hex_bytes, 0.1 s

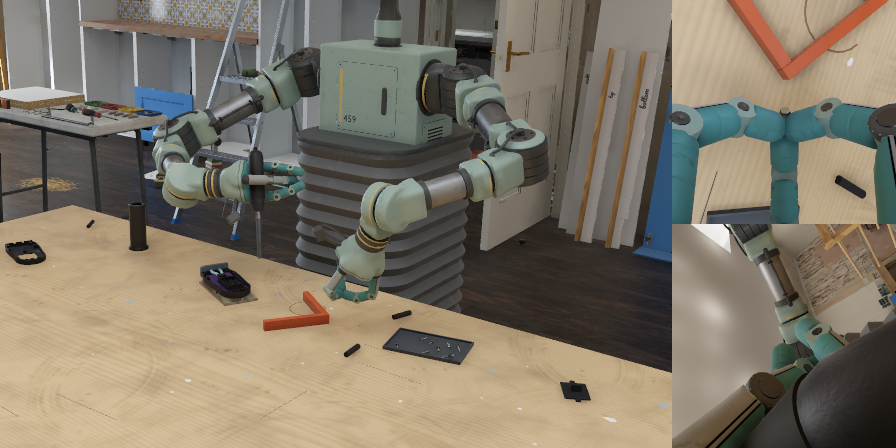R -75 436 1746, 98 -13 -17, 21 33 92, 24, tips 0 27 134, 11 12 154, -14 7 155. L 27 619 1570, -32 87 39, -22 -46 86, 1, tips 0 9 131, 7 -4 131, -7 -4 131. Base. Camera 689, 1 29 96, 100 -3 0

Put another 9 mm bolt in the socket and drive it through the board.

7C177784F82B7E6855D3E8008008007E47F17F88008008008A886085377789494DFFF8008008007F47F6803800800800800800800
